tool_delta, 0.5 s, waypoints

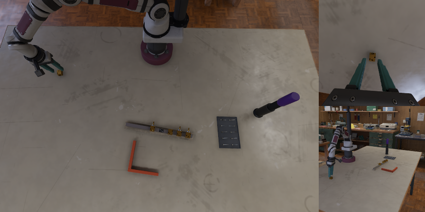R -502 741 424, -3 99 14, -97 0 -23, 34. Camera 781, 1 95 30, 100 -1 0

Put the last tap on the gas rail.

R503501524500500500500
